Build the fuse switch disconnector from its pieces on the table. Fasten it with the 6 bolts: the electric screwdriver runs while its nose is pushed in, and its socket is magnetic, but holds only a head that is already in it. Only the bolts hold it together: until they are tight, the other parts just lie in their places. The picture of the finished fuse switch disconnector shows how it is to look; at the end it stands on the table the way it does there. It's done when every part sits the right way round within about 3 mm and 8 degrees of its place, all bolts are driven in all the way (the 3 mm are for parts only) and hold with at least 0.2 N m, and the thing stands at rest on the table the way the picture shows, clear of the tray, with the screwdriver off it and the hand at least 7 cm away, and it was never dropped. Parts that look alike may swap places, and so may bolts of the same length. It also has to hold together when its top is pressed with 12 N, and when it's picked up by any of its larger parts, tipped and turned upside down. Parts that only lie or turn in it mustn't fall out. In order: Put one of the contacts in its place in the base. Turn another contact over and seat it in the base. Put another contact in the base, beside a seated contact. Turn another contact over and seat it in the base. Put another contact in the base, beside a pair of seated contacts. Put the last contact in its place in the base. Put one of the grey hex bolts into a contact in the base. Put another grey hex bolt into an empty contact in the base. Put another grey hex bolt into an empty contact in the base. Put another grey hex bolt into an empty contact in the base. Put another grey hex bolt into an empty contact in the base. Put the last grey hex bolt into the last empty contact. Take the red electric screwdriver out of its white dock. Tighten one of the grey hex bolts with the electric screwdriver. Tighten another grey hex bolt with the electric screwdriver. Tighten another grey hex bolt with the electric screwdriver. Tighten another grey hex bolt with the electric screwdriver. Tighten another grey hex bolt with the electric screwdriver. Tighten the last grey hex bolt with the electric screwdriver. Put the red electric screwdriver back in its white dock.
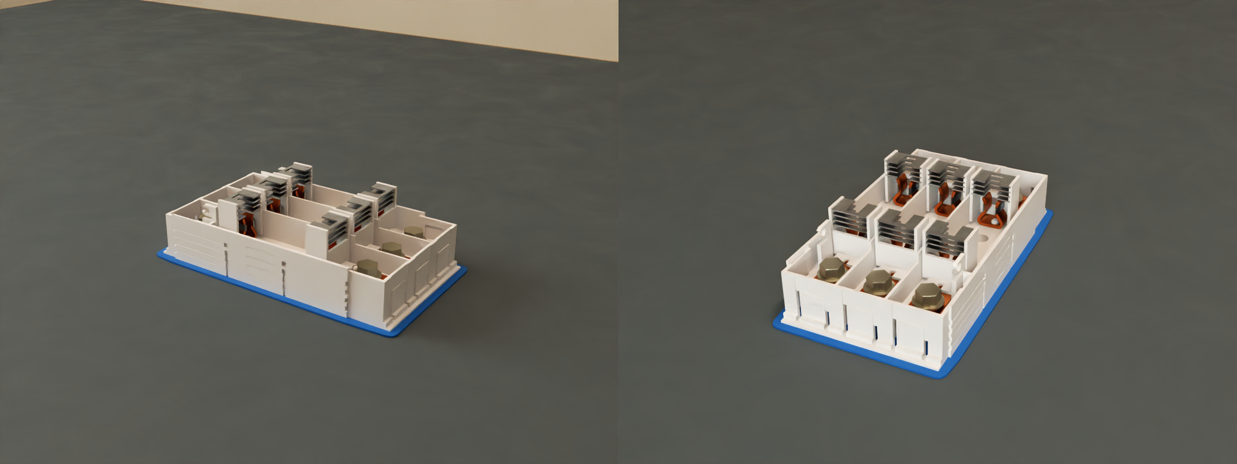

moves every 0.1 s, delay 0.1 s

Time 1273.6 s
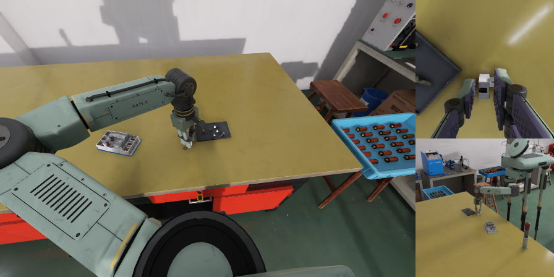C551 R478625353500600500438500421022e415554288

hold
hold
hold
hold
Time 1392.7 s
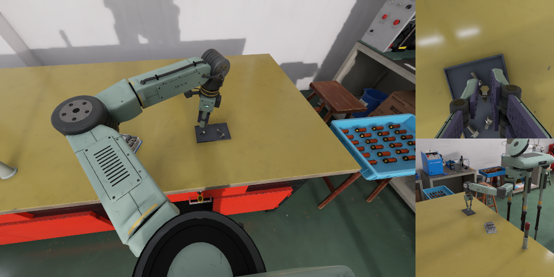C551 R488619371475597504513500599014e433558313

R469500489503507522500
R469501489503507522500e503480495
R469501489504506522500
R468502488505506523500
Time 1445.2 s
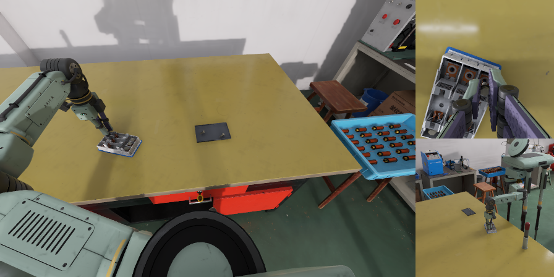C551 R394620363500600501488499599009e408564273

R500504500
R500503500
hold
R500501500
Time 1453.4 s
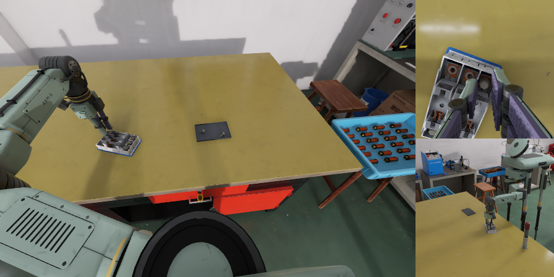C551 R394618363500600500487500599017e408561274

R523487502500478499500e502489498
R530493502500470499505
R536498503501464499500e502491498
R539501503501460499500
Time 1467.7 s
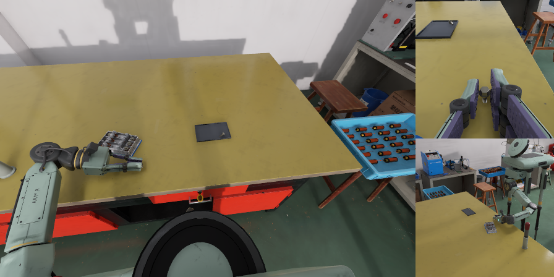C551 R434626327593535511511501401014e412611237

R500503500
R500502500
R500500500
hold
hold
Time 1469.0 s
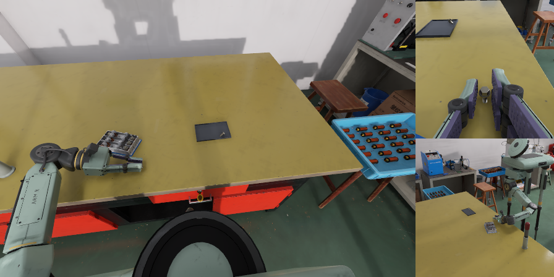C551 R434626327593535511512502401021e411610237

hold
R500500500500501501500
R500499501500502504500
R500499501499504509500
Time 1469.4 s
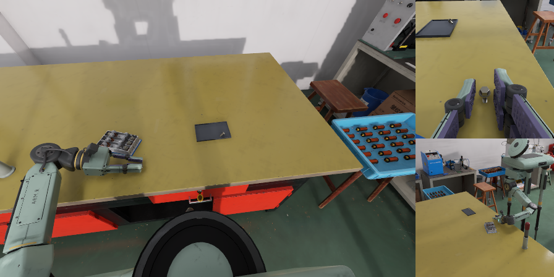C551 R434626327593535511511502401022e411610237

R501498501499506513500
R501498500499507516500
R501499501500507517500
R500499501500508518500
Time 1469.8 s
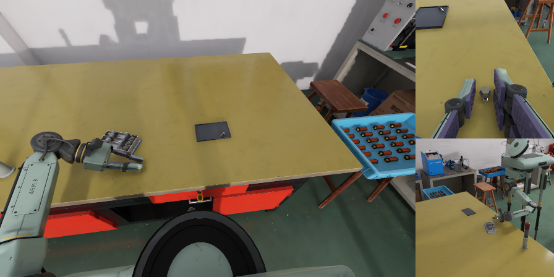C551 R434625327585553503502502400022e408601240

R501499501501508518500
R501499501501508518500
R501499500502508518500e495476504
R500500500502508518500
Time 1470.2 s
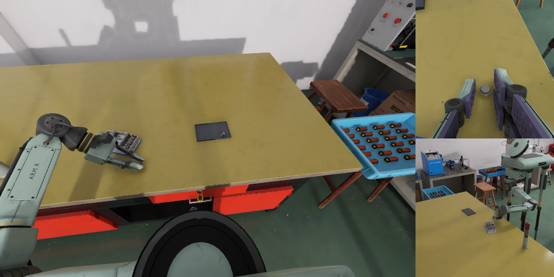C551 R434625327568573495490502401022e406592242

R500500500502508518500
R501500500503507518500
R501499500503507518500
R501499500504507517500
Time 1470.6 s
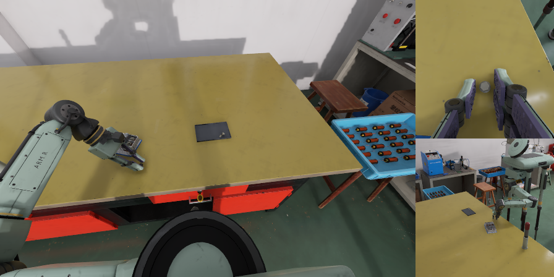C551 R434626327547588492479502402022e404585243

R501499500504508517500
R500500500504508517500e499481500
R500500500505507517500
R501500500505507517500
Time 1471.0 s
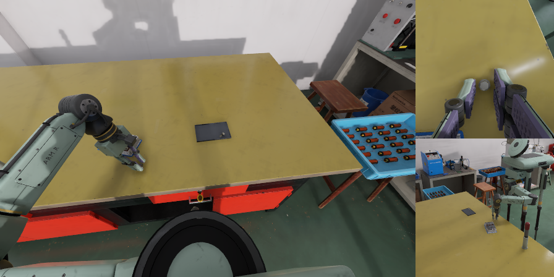C551 R435627327523597493468501405022e404579243

R501500500505507516500
R501499501505506513500
R501499500504504509500
hold
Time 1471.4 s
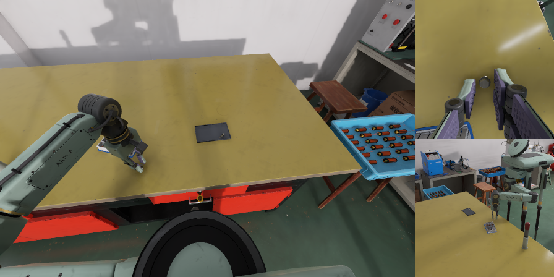C551 R435627328502600500459501409022e404575243

hold
R499500501500500500500
hold
R500500500
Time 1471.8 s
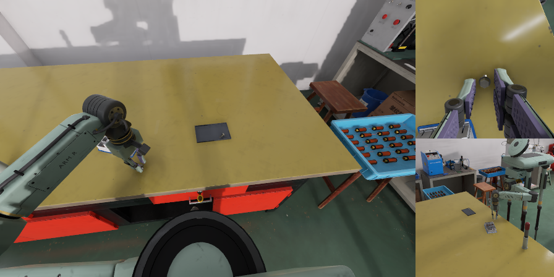C551 R435627328500600500458501409022e404575243

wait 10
R499500500
hold
R499501501
R500501501500500500485
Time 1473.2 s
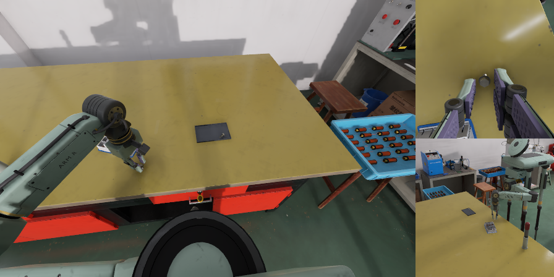C551 R435627328500600500458500409022e404575243

R500500500
hold
hold
hold
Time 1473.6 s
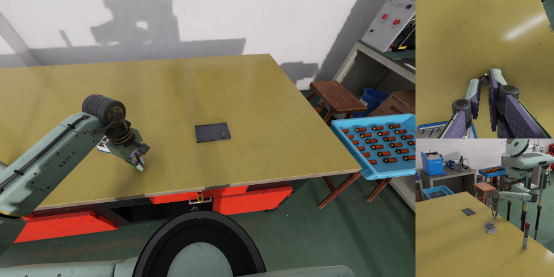C551 R435627328500600500458501409010e404575243

hold
R500500500500500500497
R500500500500500500497
R500500500500500500497
R500500500500500500497
R500500500500500500497
R500500500500500500497
R500500500500500500497
R500500500500500500497
R500500500500500500497
R500500500500500500497
R500500500500500500497
R500500500500500500497
R500500500500500500497
R500500500500500500497
hold
R500500500500500500497
R500500500500500500497
R500500500500500500497
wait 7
R500500500500500500497
hold
R500497500500500500497
R500494500
R500487500500500500497
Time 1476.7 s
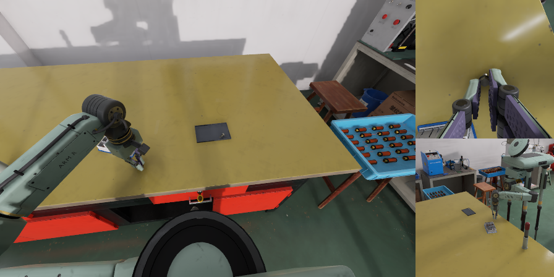C551 R435626328500600501458501409009e404575243

R500482500
R498477501500500500497
R494477503500501500500
R485480508500502500500
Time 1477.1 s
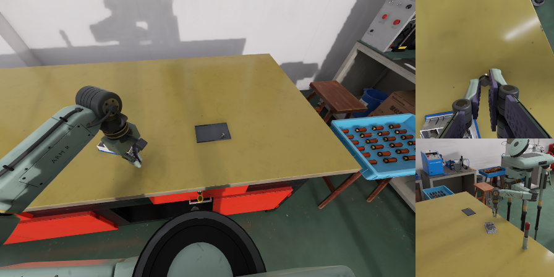C551 R434618328500600501458501409009e404571244

R475485513500502500500e500491506
R465492518500503500500
R457497522501504500500
R454501525501505500500
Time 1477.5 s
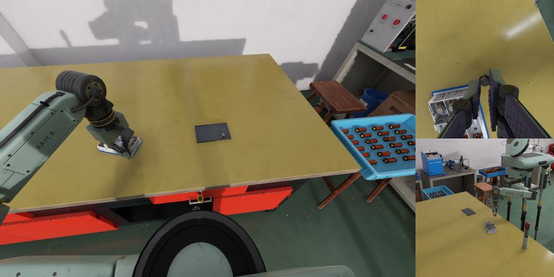C551 R423613334501600500455501411009e404570248

R454501526501505501500e500499518
R454501526501505501500
R453500526501504501500
R458504523501504501500
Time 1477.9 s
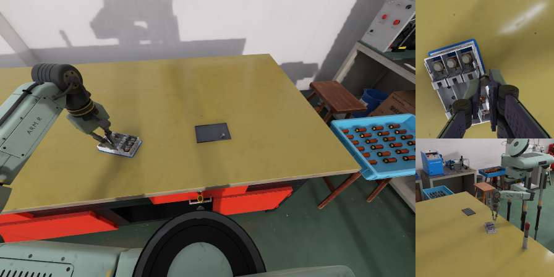C551 R404613344502600501449502414009e404570257

R466509519501503501500e502501518
R478514513501502501500
R487515508501502501500
R494514504
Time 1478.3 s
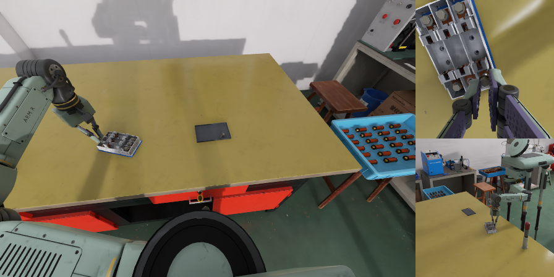C551 R393615351502600501446502416009e405569262

R498511501
R500506500
hold
hold
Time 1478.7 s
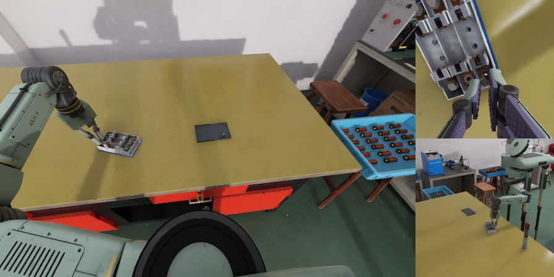C551 R391620352501600502445502417009e405572262

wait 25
R500501500
R500502500
R500504500
R500504500
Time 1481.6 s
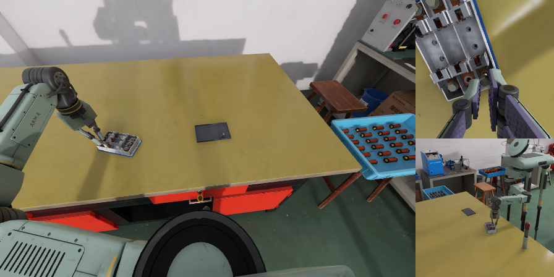C551 R391621352501600502445502417009e405572262

R500504500
hold
R500502499
hold
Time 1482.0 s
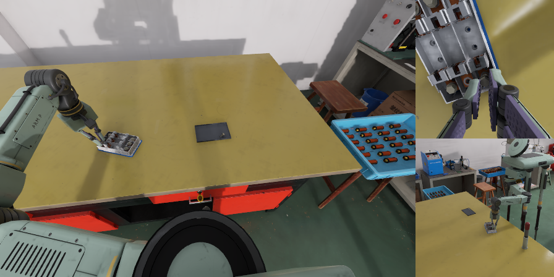C551 R391622352501600502445502417009e405573262

R500501500
R500501500
R500502500
R500503500
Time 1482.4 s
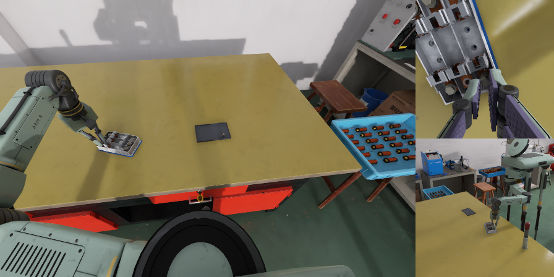C551 R391623352501600502445502417009e405573262

R500503500
hold
hold
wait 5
R500500500500500499514
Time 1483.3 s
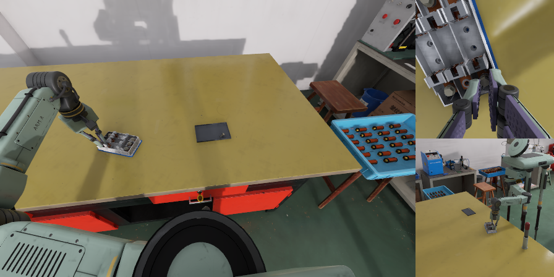C551 R391623352501600502445502417009e405574262

R500500500500500499507
hold
hold
hold
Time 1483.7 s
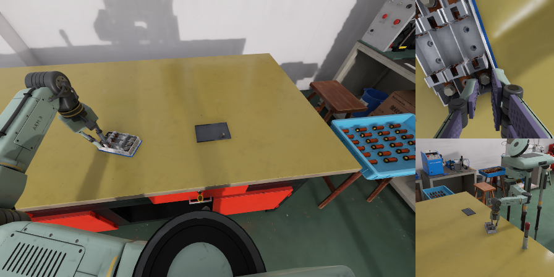C551 R391623352502600502445503417017e405574262

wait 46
R500497500
R500493500
R500486499e500489501
R502481500499502500500
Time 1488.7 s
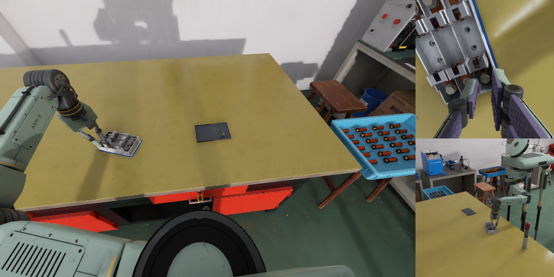C551 R391621352502600502445503417017e405573262

R507480501500507500500
R513483503500515500500
R519488503500523500500
R526493503500531500504e501496503
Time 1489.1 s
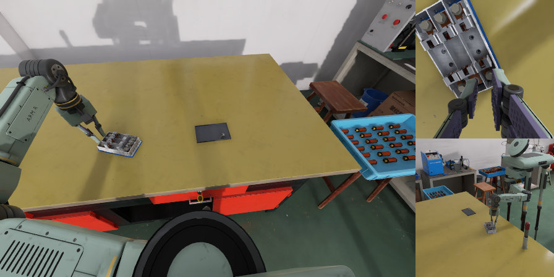C551 R396614353502600502430503429017e405570263

R531498503500536500500
R533500504500538500500
R533500505500539500500e501501508
R533502505499539500500
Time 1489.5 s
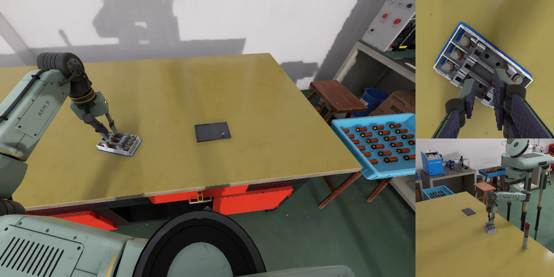C551 R408612354502600501405502468021e405569264

R533501505500539500500e501498509
R533501505500540500500e502488507
R533500505500540500500e503486508
R535502504500540500500
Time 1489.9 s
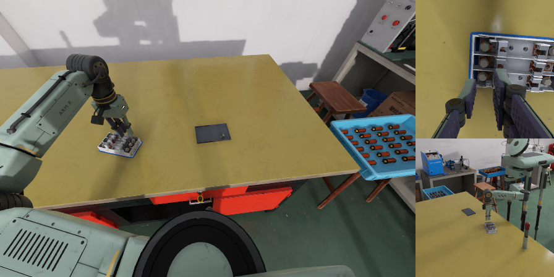C551 R423614356501600499405501530021e406567269

R535500505500539500500e503501512
R533501504500539500500
R534501504500540500500e503502514
R534502504500540499500
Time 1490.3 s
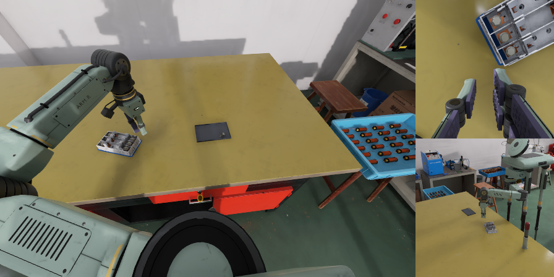C551 R437614357500600499436501577021e408567274

R534501504500540499500
R534502504500540500500e505503517
R534501505500539500500
R535501505500540500500
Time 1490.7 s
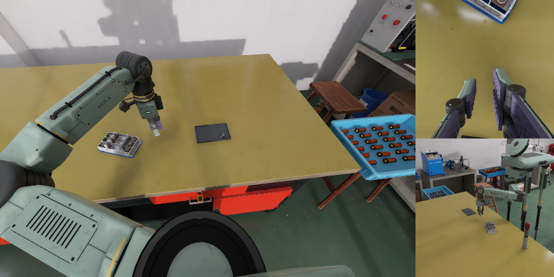C551 R449616359499600499481501598021e409570279

R533502504500539499500e507503518
R533501504500540499500
R532500505500539500500
R533501505500540500500e510502521
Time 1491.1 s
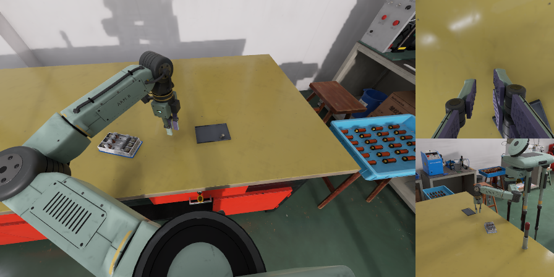C551 R465616361499600499543501591021e413571289

R533501504500540500500
R533501504500539499500e511491517
R533501504500539499500e512486517
R534501505500540499500
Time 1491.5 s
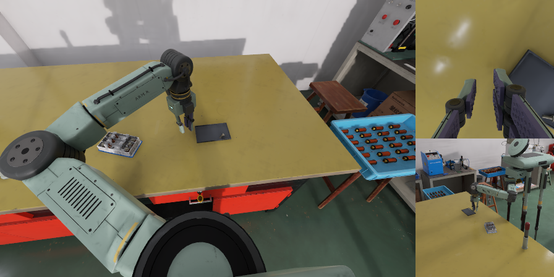C551 R479615363499600500585501553021e418566297

R534500505501540499500e514499521
R533502504500539499500
R534501504500540500500
R534501504500539500500e517503522
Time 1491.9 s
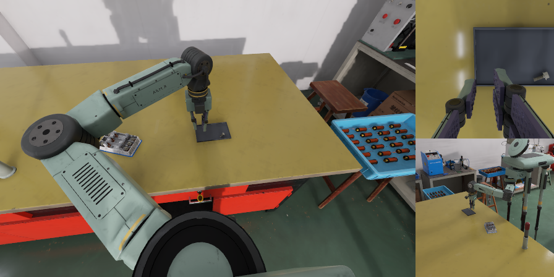C551 R493615364500600500600500499021e424567306

R532501504500539499500
R531501504500539499500e517502519
R531502503500538499500
R530503503500536500500
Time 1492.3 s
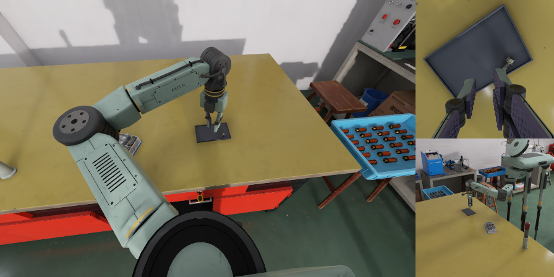C551 R504616366500600500588500453021e430569313

R526505503500530500500e516503515
R518506503500522500500
R511506501501514500500
R506506501501507499500
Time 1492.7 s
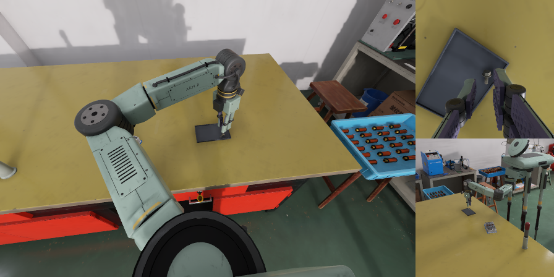C551 R514619366500600500563500422021e437570320

hold
hold
R500500500500500500500
hold
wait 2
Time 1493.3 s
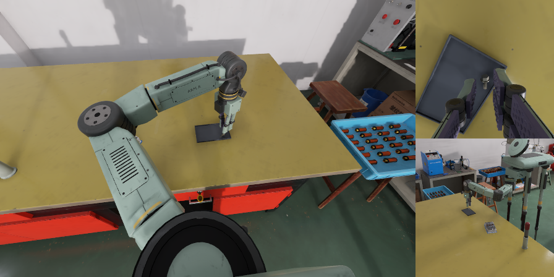C551 R514620367501600501561500421021e438571320

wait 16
R500502499
R500506499
R500511500499499500500
R501514500499498500500
R501516500
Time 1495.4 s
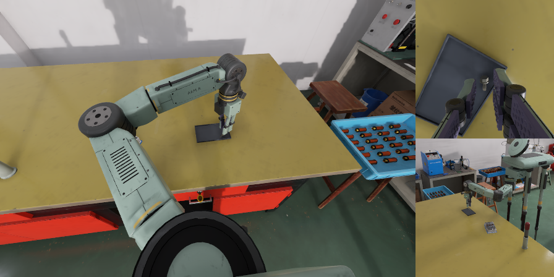C551 R515623367501600500562500421021e438573320

R500515500501499500500
R500512500
R500508500
R500505501e500498500
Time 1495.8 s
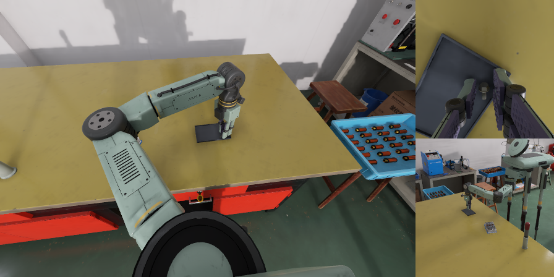C551 R515628366501600501563500422021e437576320

R500503500
hold
R500501500
R500501500500500500488
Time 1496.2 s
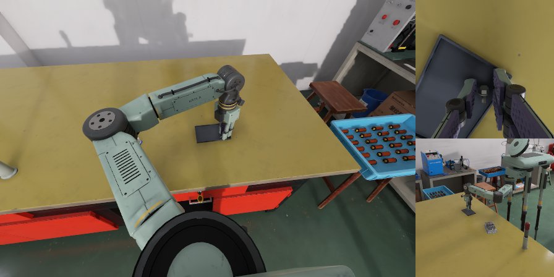C551 R515630367501600501563500422020e437576320

hold
hold
hold
hold
hold
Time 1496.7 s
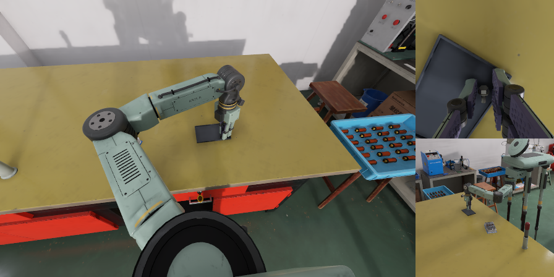C551 R515630367501600501563500422014e437576320

hold
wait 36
R500500500
R500496500
R500491500
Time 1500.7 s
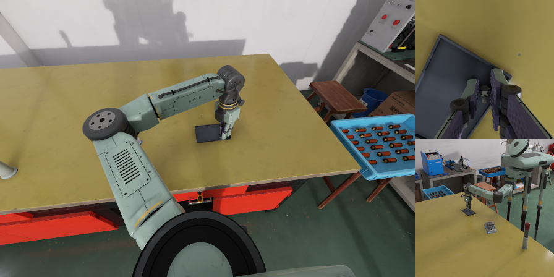C551 R515630367501600501563500422014e437576320

R500484500
R500478501
R500473501
R498472500500498500500
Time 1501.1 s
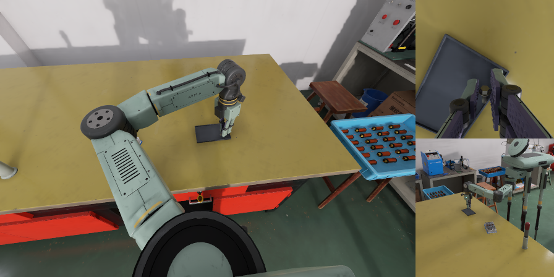C551 R515622367501600501563500422014e438572320

R492475500502495498500e492488493
R485480500504491495500
R475487499508487492500
R468494498511482490500
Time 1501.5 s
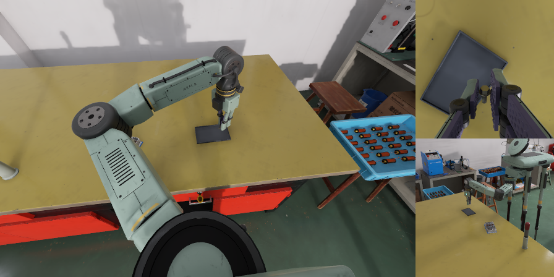C551 R511615367505600505569500428014e431572314

R462497498514478489500e458517450
R460499499516477489500
R459501498517476490500
R459500498518476491500
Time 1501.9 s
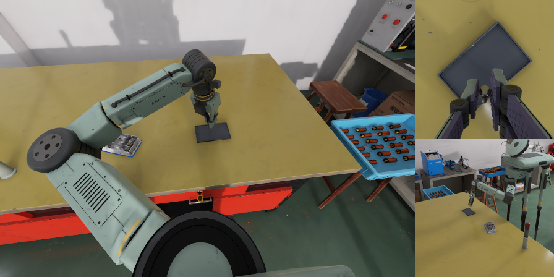C551 R495610366515595529588501452014e415577293

R460502497518476493500e477523444
R461503498519476495500
R461502499519476497500
R462502500519476499500
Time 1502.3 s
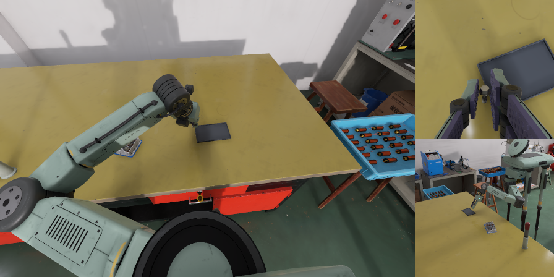C551 R481612366511584553598500481014e408585276

R462502499519476501500
R462502499520476502500
R463501500520476504500
R464502502519476506500
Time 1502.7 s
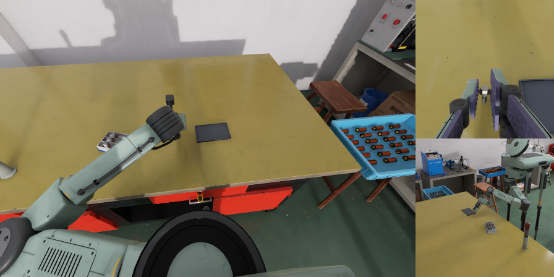C551 R463612365486563576598499518014e407598259

R465503502518476507500
R466506502517477508500e509525502
R471509501514480508500
R478514501511484507500
